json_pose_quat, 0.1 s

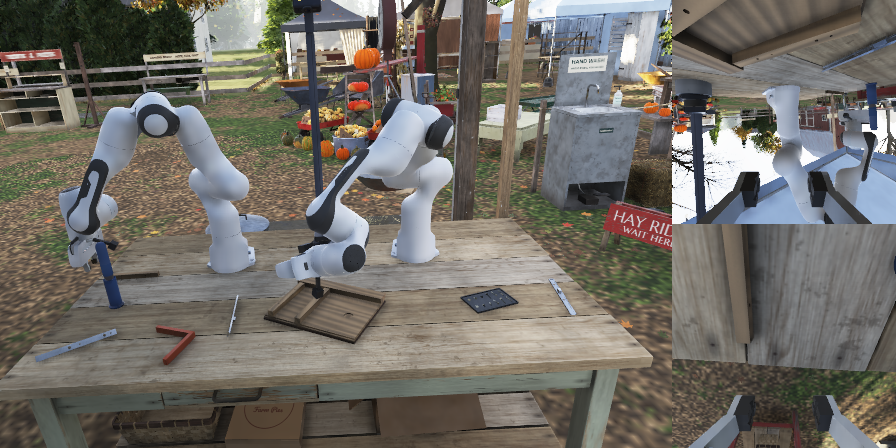R 179 -830 94, 0 -1 -100, 100 8 0, 48. L 430 -58 182, -73 -57 -38, 60 -80 6, 40. Camera 1645 69 798, -93 -1 -38, 1 100 -5
{"right": {"position": [0.179, -0.830, 0.094], "rotation": [0.004, 0.679, 0.734, -0.001], "gripper": 0.048}, "left": {"position": [0.430, -0.058, 0.182], "rotation": [0.198, 0.793, 0.249, -0.519], "gripper": 0.040}}

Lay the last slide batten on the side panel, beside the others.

{"right": {"position": [0.138, -0.812, 0.081], "rotation": [0.000, 0.692, 0.722, 0.002]}, "left": {"rotation": [0.197, 0.794, 0.248, -0.519]}}
